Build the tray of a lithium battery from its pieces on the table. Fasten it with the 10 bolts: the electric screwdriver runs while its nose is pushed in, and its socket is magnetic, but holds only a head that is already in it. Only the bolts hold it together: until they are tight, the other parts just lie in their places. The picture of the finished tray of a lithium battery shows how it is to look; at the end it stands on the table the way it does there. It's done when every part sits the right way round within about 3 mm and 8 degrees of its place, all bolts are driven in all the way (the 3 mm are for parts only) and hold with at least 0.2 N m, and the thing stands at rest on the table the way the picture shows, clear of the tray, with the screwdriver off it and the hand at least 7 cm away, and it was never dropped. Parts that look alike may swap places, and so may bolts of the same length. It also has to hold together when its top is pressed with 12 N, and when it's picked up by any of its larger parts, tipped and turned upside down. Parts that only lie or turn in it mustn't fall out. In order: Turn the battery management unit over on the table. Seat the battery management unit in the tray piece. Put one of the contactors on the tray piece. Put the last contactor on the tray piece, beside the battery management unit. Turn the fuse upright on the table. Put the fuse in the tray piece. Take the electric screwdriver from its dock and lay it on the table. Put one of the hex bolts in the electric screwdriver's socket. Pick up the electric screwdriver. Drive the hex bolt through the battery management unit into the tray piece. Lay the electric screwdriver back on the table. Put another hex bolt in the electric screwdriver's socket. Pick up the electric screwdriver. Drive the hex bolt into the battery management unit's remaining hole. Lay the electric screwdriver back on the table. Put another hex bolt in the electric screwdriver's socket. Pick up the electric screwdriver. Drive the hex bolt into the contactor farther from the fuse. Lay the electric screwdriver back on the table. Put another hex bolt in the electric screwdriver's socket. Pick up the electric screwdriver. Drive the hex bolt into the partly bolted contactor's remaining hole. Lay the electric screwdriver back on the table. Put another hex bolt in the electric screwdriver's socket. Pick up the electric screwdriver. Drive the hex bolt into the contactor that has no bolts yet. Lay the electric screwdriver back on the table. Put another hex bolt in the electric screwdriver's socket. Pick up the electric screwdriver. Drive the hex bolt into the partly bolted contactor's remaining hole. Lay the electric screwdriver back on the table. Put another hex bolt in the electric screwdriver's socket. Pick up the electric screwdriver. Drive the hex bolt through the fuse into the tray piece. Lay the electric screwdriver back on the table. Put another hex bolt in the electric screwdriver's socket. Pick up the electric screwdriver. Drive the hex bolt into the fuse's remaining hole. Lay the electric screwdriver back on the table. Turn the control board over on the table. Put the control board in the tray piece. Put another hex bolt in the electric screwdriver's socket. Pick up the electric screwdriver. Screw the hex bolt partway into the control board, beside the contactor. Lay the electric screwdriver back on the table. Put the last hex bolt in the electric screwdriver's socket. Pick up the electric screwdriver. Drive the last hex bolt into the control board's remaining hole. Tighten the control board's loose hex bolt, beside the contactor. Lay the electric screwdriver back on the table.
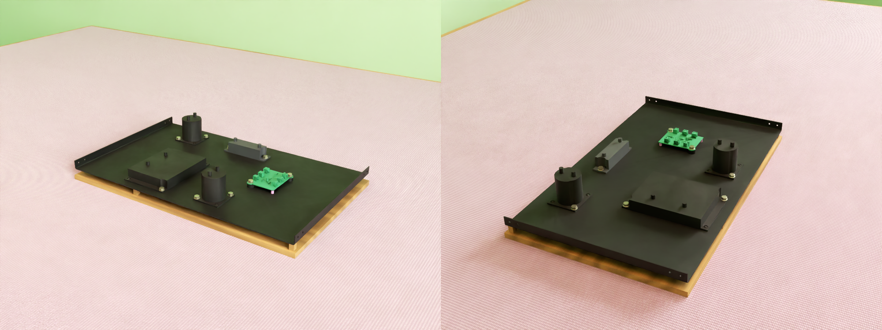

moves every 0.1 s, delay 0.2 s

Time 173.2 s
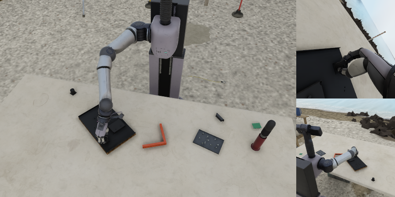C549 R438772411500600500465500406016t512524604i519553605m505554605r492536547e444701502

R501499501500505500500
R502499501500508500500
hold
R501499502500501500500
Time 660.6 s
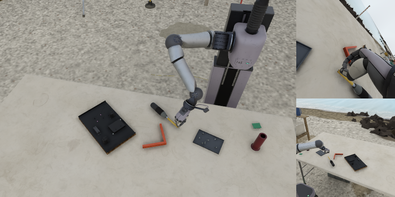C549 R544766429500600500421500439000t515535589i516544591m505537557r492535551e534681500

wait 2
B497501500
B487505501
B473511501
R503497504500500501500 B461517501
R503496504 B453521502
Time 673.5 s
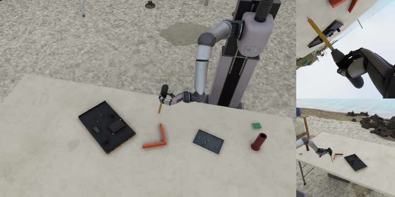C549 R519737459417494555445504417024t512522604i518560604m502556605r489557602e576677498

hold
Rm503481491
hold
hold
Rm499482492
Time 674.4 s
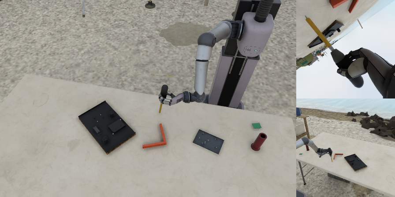C549 R519738459417493555445504417024t512522604i518559605m502557605r490557602e576678498

hold
Ri500489497
R500498500501500499500
R495501496503501495500
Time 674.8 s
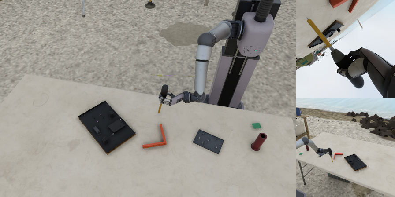C549 R519738459417493555445504417024t512522604i517559605m503557605r489557602e576678498

R490502492505503492500
R491502493504502493500
hold
R500499500501500499500
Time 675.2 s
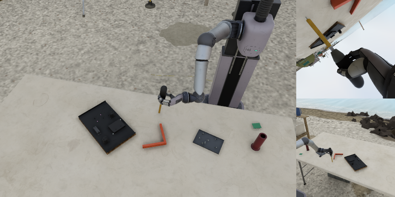C549 R516739457417496556444510418024t512522604i518559605m503556605r490557602e575679498

hold
hold
Rt498533485
hold
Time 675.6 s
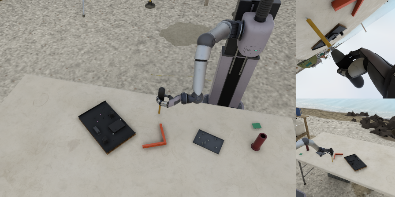C549 R516739457418497557444513418023t512522604i518559605m503556605r490557602e575679498

R501499501
R501501501
R501502501
R502503501
R502503501
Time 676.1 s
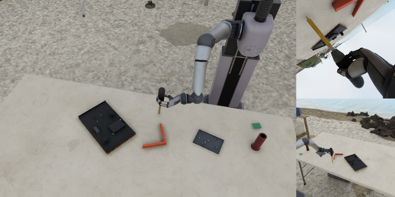C549 R516740457418497556444513418023t512522604i518559604m503556605r490557602e575679498

R502503501
R501498501
hold
hold
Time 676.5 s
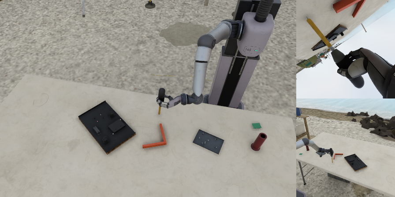C549 R516741457418497556444512418023t512522604i518559604m503556605r489557602e576680497

hold
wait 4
Rt499533485
hold
hold
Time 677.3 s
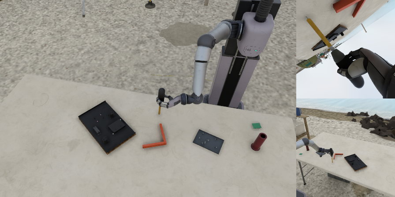C549 R516741457418497556444513418023t512522604i518559604m503556605r489557602e575680497

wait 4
Rt500530488i499491498m501485494
Rt499514496i500496499m501492497r500497499
Rt500499500i500501500m500500501r500501500
Rt500498500i500502500m500501500r500502500
Rt499498500i500503500m500503500r500503500
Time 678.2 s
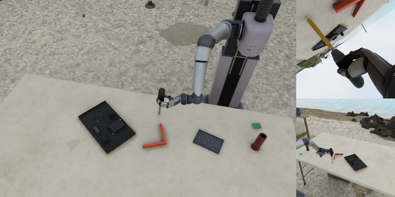C549 R516741457418497556444513418024t513521604i517559605m503557605r489558602e575680497

Rt499498499i500503500m500503499r500503500
Rr500502500
R497500503497500499500t500498500i500500501m500502500
R490500506493500497500i500498501r500501500
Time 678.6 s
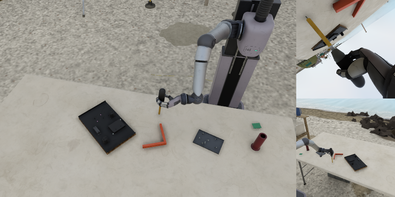C549 R516740457418497556444513418031t512518604i517563605m503560605r489561602e575680497

R484499510489499496500i500497500m500501500
R481499512488499495500i500498500
R486499510490499496500
R492499505
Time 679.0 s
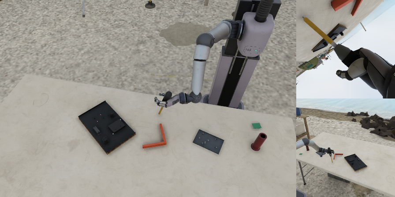C549 R512741459417504556444507417032t512516604i517561605m503561605r489562602e572678501

R498499502t501501501
Rt501500501i500498500m500498500r500499500
Ri500495500m500495500r500496500
Rt500499500i500495500m500495500
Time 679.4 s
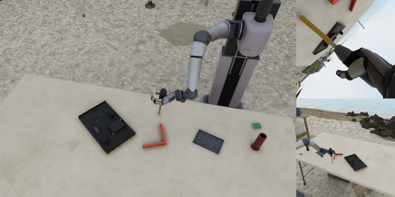C549 R509741461417511555445503417032t512516604i517561605m503562605r489562602e571677503

Ri500495500m500495500r500496500
Ri500495500m500495500r500496500
Ri500495500m500495500r500496500
Ri500494500m500495500r500496500
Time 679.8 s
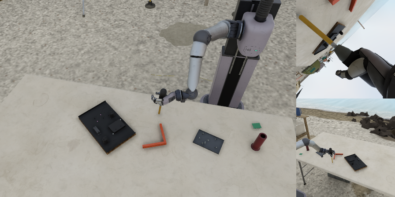C549 R509741461417511555445503417028t512515605i517555605m503556605r489558602e570677503

Ri500494500m500495500r500496500
Ri500494500m500495500r500496500
Ri500494500m500495500r500496500
Ri500494500m500494500r500496500
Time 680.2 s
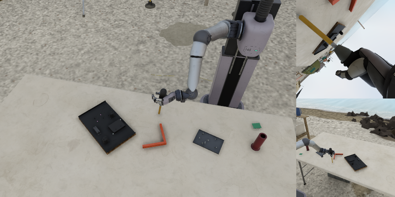C549 R509741461417511555445503417021t512515605i517548606m503550605r489553602e571677503

Ri500497500m500494500r500496500
Rt501514498i500493497m500498499r500490500
Rt503529492i499484492m501496496
Rt504540483i498478487m501493494
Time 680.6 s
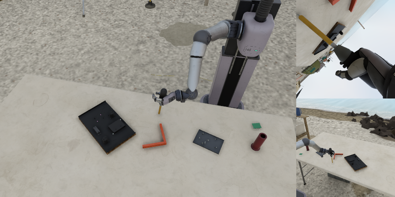C549 R509741461417511555445503417018t512514605i518546607m503543606r489548602e571677503

Rt504531486i499481489
Rt503522490i499479489m500494498r500498500
Rt503518492i498478488m500495498r500498500
Rt503518492i497476486m500494498
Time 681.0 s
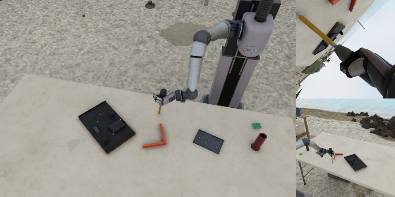C549 R509741461417511555445503417000t513535600i517540604m504539601r489540602e571677503

Ri497478488
hold
Rm499497498
Ri497477487
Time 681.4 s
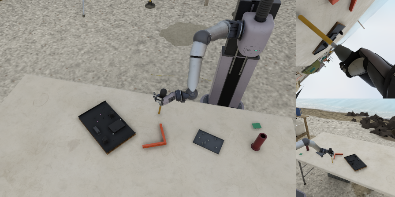C549 R509741461417510555445503417000t514535600i518541605m505536601r489538602e571678503

Rt501518492
hold
hold
hold
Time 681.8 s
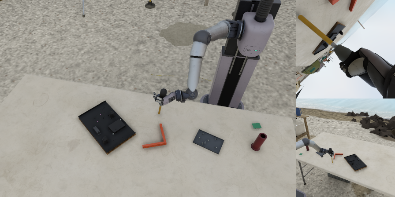C549 R509741461417510555445503417000t513535600i518540605m504536601r489538602e571678503

Ri497477487
hold
hold
hold
Rt501517492
Rt501517493i497476486
hold
Rt501516493
hold
hold
hold
Ri497476486
Rt501516494
hold
hold
hold
Ri497475485
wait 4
Rt501516494
hold
Ri497475485
hold
hold
R500491501i497475484
R500478500
R500464500t500516494
R501455501i497476485
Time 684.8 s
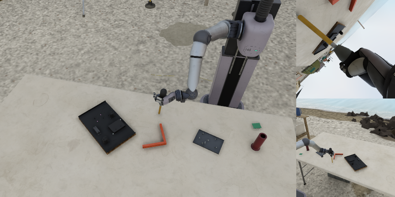C549 R509740461417510555445503417000t513534601i517539604m504535601r489538602e570676504

R502452502
R502452502e498473519
R502461502
R502476502i497475484
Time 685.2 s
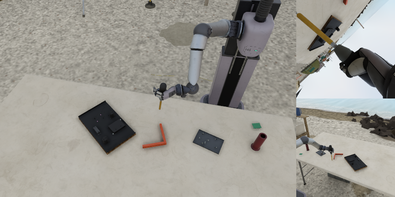C549 R508726461417510555445503416000t513534601i518539604m504535601r489538602e570666509

R502489501
Rt501515494
hold
hold
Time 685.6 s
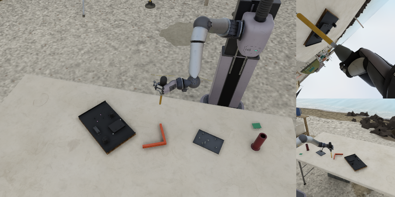C549 R509718461417510555445503416000t513534601i517539604m504535601r489538602e570663511

hold
Rt500515495 B501499500
B503493500
B508483500
B513473500
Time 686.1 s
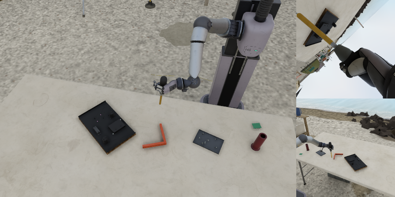C549 R508718461417510555445503417000t513534601i517539604m504535601r489538602e569663511

Ri497475483 B517464500
B521456500
R500498500499500499500 B524449500
Rt501516494i497475484 B526444500
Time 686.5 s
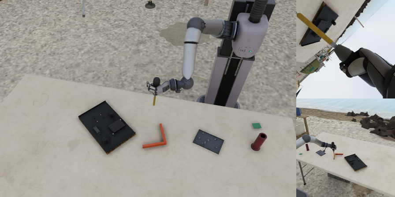C549 R494718458417510555445503416000t513534601i517539604m504535601r489538602e553663507

B528442500
R501499501 B528442500
B527443500
B526446500
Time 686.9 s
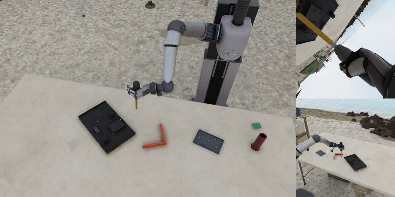C549 R467718451417511555445503416000t513534601i517539604m504535601r489538602e525663501

B523451500
B520457500
B516465500
B512475500
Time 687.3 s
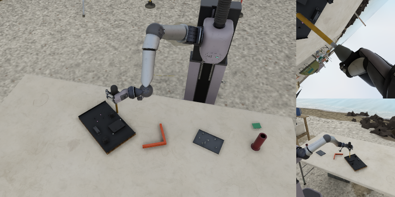C549 R442719446417511555445503416000t513534601i517539604m504535601r489538602e502663496

B507486500
hold
R504496501
hold
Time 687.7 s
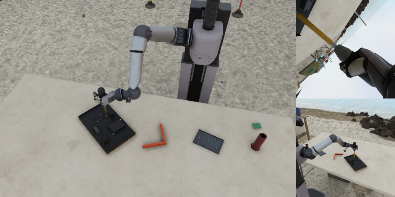C549 R432719443417511555445503417000t513534601i517539604m504535601r489538602e494662494

hold
hold
hold
hold
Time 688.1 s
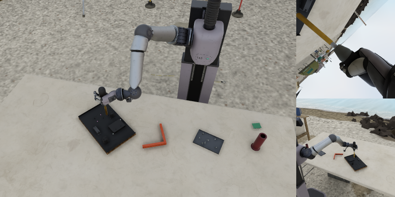C549 R433718443417511555445503416000t513534601i517539604m504535601r489538602e494663494

hold
hold
hold
hold
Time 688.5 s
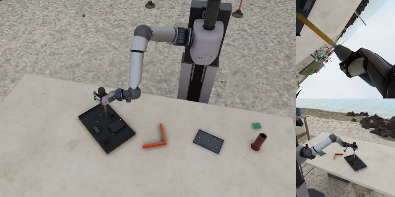C549 R433718443417511555445503416000t513534601i517539604m504535601r489538602e494663494

hold
Ri497474483
hold
R506502509498500498500
R513507520496500496500
R518511532494500493500
R520511539494500492500
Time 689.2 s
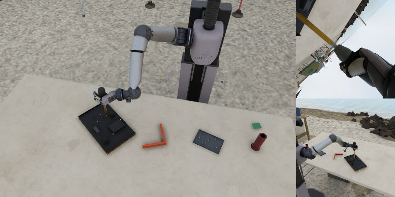C549 R434719445417512555445503416000t513534601i517539604m504535601r489538602e493662496

R516509533495500494500
R510504520497501496500
hold
hold
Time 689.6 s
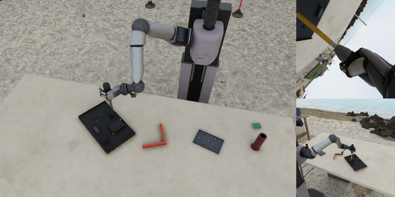C549 R439723456418522553446502416000t513534601i517539604m504535601r489538602e490658504

R502499500
hold
hold
hold
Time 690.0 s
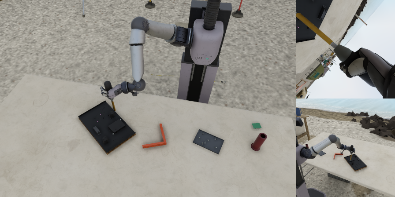C549 R440724457419523554445502417000t513534601i517539604m504535601r489538602e490658504

hold
hold
hold
hold
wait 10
